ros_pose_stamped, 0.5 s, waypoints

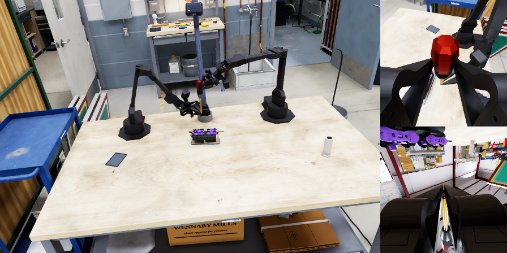R 176 -39 148, 78 62 3, -62 78 0, 2. L 183 -28 315, 9 -81 -57, -99 -12 2, 30. Camera 1719 -132 1003, -85 1 -52, 7 99 -9
right_pose: {position: {x: 0.1761, y: -0.0389, z: 0.1483}, orientation: {x: -0.228, y: 0.657, z: 0.238, w: 0.677}}
right_gripper: {position: 0.0019}
left_pose: {position: {x: 0.1832, y: -0.0279, z: 0.3149}, orientation: {x: 0.668, y: -0.584, z: 0.342, w: 0.311}}
left_gripper: {position: 0.0303}

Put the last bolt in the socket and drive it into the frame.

right_pose: {position: {x: 0.1761, y: -0.0389, z: 0.1483}, orientation: {x: -0.231, y: 0.663, z: 0.236, w: 0.672}}
right_gripper: {position: 0.0000}
left_pose: {position: {x: 0.1824, y: -0.0274, z: 0.3220}, orientation: {x: 0.667, y: -0.585, z: 0.341, w: 0.311}}
left_gripper: {position: 0.0206}
